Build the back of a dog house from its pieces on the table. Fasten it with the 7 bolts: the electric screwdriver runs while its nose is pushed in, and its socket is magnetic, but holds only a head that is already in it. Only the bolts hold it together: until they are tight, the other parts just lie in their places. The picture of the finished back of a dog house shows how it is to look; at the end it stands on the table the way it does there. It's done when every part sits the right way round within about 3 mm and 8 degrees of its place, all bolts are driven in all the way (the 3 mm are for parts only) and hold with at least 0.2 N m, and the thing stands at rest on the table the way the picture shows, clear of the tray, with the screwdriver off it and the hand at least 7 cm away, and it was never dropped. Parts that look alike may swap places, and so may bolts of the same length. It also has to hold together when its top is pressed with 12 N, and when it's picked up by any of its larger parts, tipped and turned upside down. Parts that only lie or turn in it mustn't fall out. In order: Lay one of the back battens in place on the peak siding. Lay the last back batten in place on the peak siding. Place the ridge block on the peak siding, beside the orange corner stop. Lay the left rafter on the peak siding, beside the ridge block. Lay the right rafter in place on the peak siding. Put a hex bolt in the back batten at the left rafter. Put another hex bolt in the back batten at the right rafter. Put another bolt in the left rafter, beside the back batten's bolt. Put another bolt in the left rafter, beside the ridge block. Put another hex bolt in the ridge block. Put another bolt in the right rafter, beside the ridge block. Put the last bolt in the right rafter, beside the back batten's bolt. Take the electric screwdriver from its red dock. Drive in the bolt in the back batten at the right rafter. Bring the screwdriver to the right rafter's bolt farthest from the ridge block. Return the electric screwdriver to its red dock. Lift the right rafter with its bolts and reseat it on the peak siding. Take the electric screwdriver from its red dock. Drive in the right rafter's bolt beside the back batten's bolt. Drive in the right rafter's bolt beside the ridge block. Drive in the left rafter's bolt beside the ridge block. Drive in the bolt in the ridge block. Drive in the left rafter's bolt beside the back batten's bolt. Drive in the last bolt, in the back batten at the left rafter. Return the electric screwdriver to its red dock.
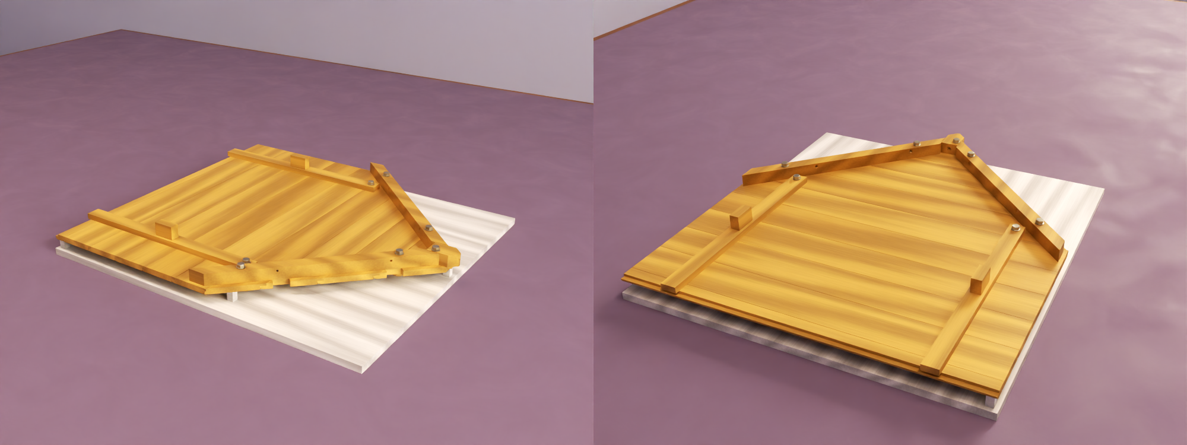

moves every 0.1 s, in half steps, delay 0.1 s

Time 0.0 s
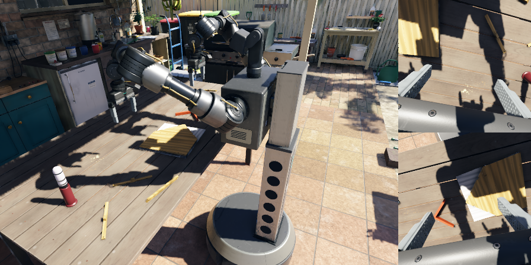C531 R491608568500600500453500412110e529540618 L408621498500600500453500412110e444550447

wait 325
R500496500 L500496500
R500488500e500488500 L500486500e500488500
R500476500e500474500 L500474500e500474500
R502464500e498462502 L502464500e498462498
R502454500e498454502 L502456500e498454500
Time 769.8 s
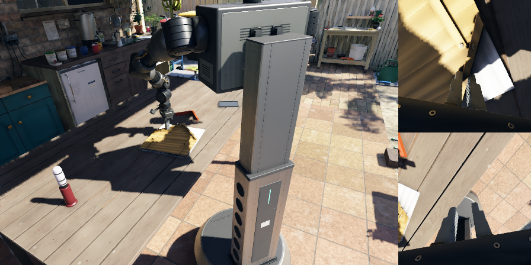C531 R544632592500600500592500538026e597539607 L441682573500600500457500590009e426572529

hold
hold
hold
hold
hold
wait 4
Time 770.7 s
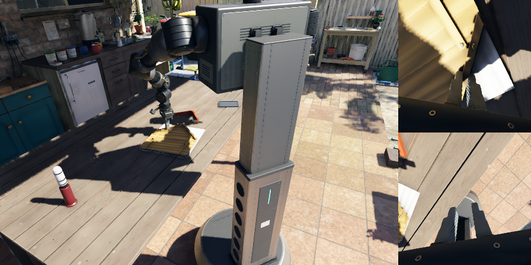C531 R544632592500600500592500538026e597539607 L441682573500600500457500590009e426572529

hold
hold
hold
hold
hold
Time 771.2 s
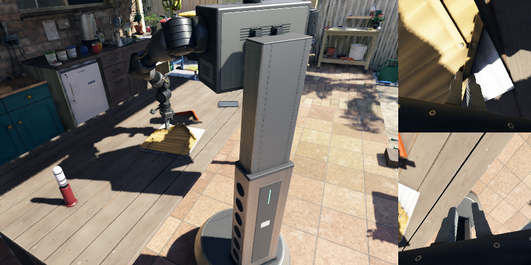C531 R544632592500600500592500538026e597539607 L441682573500600500457500590009e426572529

hold
hold
hold
hold
hold
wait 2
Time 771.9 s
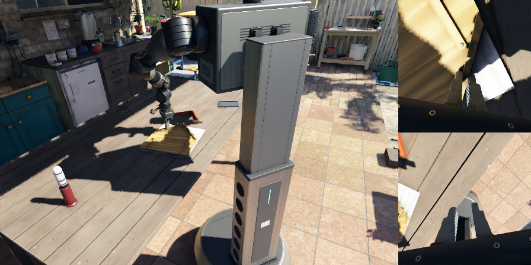C531 R544632592500600500592500538026e597539607 L441682573500600500457500590009e426572529

hold
hold
hold
hold
hold
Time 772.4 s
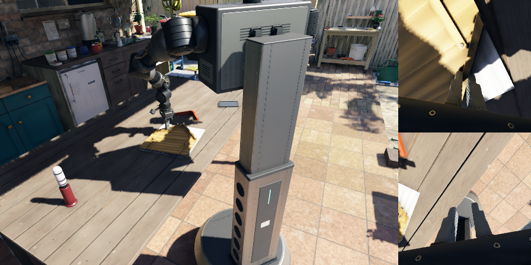C531 R544632592500600500592500538026e597539607 L441682573500600500457500590009e426572529

hold
hold
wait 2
L502506500
hold
hold
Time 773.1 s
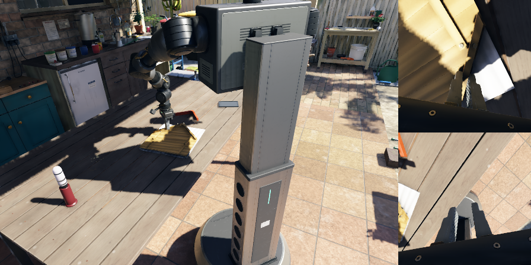C531 R544632592500600500592500538026e597539607 L441682573500600500457500590009e426572529

hold
hold
hold
hold
L502502498
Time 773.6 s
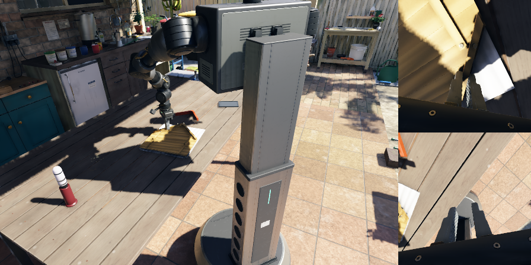C531 R544632592500600500592500538026e597539607 L441682573500600500457500590009e426572529

L502500498
L502498498500502500500
hold
L502502498
L502506498
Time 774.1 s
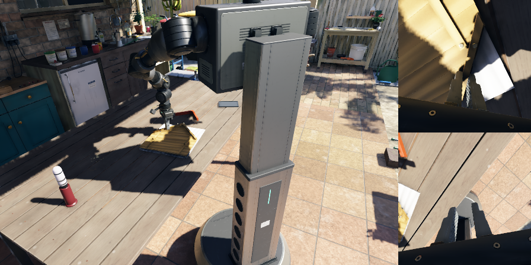C531 R544632592500600500592500538026e597539607 L441682573499600500457500590009e426572529

L502508498
hold
hold
hold
hold
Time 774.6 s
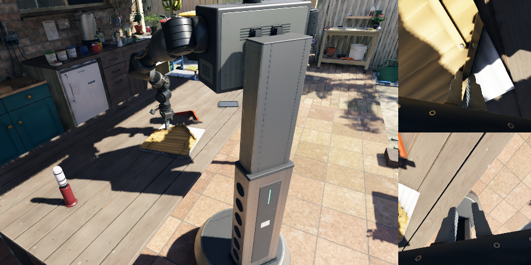C531 R544632592500600500592500538026e597539607 L441682573499600500457500590009e426572529

hold
hold
hold
hold
hold
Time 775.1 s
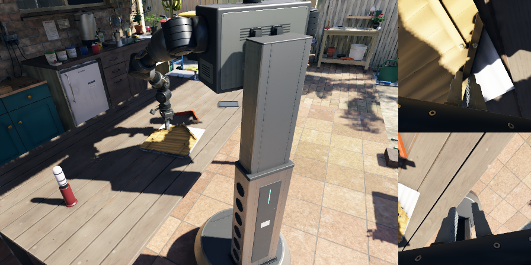C531 R544632592500600500592500538026e597539607 L441682573499600500457500590009e426572529

hold
hold
hold
hold
hold
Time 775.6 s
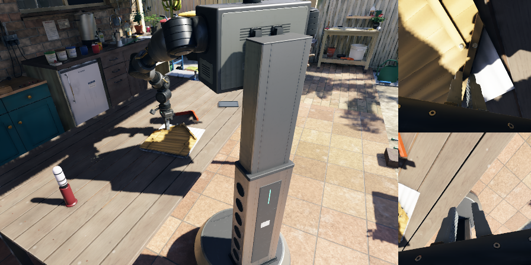C531 R544632592500600500592500538026e597539607 L441682573499600500457500590009e426572529

hold
hold
hold
hold
hold
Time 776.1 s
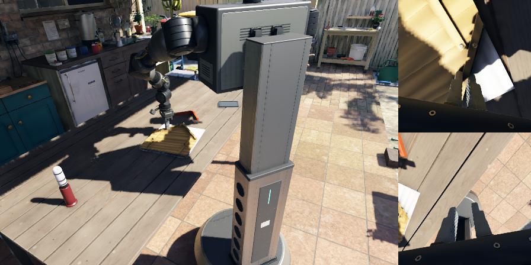C531 R544632592500600500592500538026e597539607 L441682573499600500457500590009e426572529

hold
hold
hold
hold
hold
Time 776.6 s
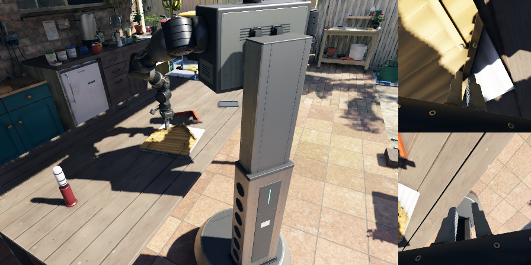C531 R544632592500600500592500538026e597539607 L441682573499600500457500590009e426572529

hold
hold
hold
hold
hold
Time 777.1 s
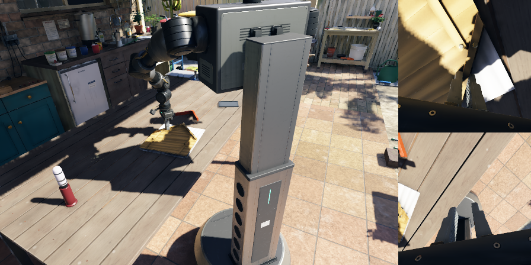C531 R544632592500600500592500538026e597539607 L441682573499600500457500590009e426572529

hold
hold
hold
hold
hold
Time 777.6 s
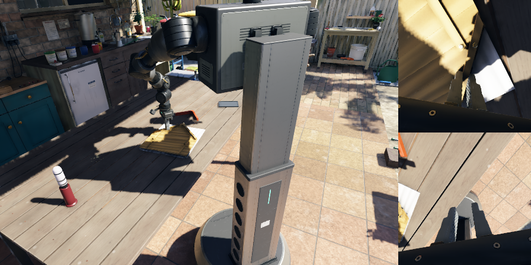C531 R544632592500600500592500538026e597539607 L441682573499600500457500590009e426572529

hold
hold
hold
hold
hold
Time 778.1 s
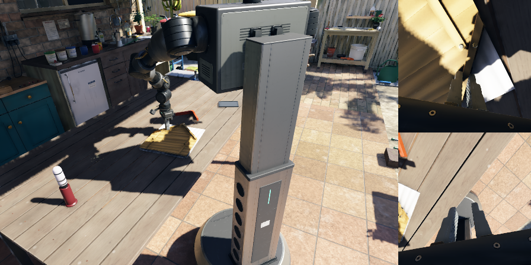C531 R544632592500600500592500538026e597539607 L441682573499600500457500590009e426572529

hold
hold
hold
L504502500498500500514
L504502500498500500513
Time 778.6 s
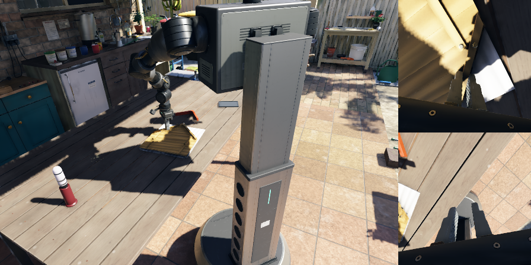C531 R544632592500600500592500538026e597539607 L441682573499600500457500590009e426572529

hold
hold
hold
hold
hold
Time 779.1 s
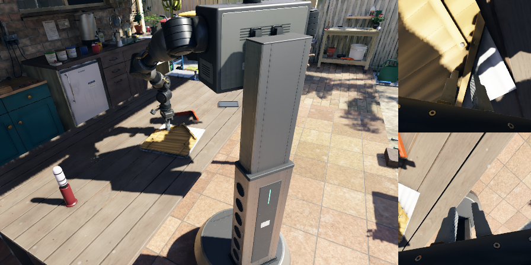C531 R544632592500600500592500538026e597539607 L442683573499600499457501590022e427573530

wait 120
L500498500
L500484498
L498466496
L488452478
L474448454
